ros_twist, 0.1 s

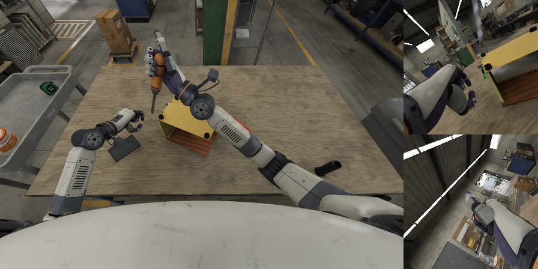R 496 169 504, -19 86 48, 98 14 13, 0, tips 67 94 79, 21 38 75, 5 33 69, -11 30 66, -28 42 74. L 514 266 188, 37 -31 -87, -85 26 -46, 5, tips 18 -33 106, 18 -61 108, 6 -44 74, -10 -40 66, -21 -39 60. Base. Head 0 58. Camera 120 0 718, 53 0 -85, 0 -100 0

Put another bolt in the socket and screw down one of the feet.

right_twist: {linear: {x: 0.015, y: 0.083, z: -0.020}, angular: {x: -0.43, y: -0.16, z: 0.22}}
right_gripper: {position: 0.000}
right_thumb: {thumb_x: 0.000, thumb_y: 0.000, thumb_z: 0.000}
right_index: {index_x: 0.000, index_y: 0.000, index_z: 0.000}
right_middle: {middle_x: 0.000, middle_y: 0.000, middle_z: 0.000}
right_ring: {ring_x: 0.000, ring_y: 0.000, ring_z: 0.000}
right_little: {little_x: 0.000, little_y: 0.000, little_z: 0.000}
left_twist: {linear: {x: 0.040, y: 0.023, z: 0.031}, angular: {x: 0.38, y: 0.34, z: -0.42}}
left_gripper: {position: 0.005}
left_thumb: {thumb_x: 0.000, thumb_y: 0.000, thumb_z: 0.000}
left_index: {index_x: 0.000, index_y: 0.000, index_z: 0.000}
left_middle: {middle_x: 0.000, middle_y: 0.000, middle_z: 0.000}
left_ring: {ring_x: 0.000, ring_y: 0.000, ring_z: 0.000}
left_little: {little_x: 0.000, little_y: 0.000, little_z: 0.000}
cmd_vel: {linear: {x: 0.000, y: 0.000}, angular: {z: 0.00}}
head: {pan: 0.00, tilt: 0.00}
